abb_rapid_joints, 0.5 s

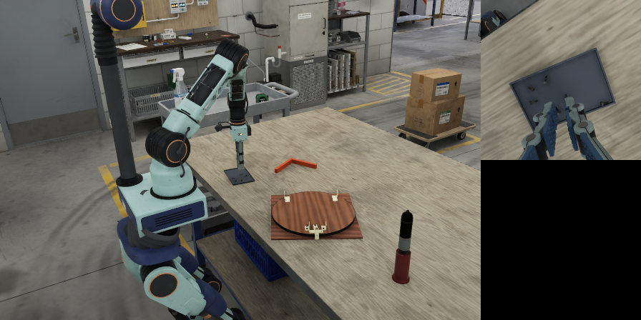R joints -12 47 37 101 -38 45 -95, 417 320 820, -1 -1 -100, 28 96 -1, 14. Torso joints 330. Base. Camera -314 -1274 1635, 38 83 -41, 90 -44 -6
MoveAbsJ [-12.4,47.1,36.6,101.2,-38.0,45.1,-95.3], vmax, fine, tool0;
g_MoveTo 13.7;
Set_torso [330.3];
Set_base [0.0,0.0,0.0];

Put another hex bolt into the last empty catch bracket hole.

MoveAbsJ [-12.9,48.1,37.4,100.2,-38.9,45.5,-98.1], vmax, fine, tool0;
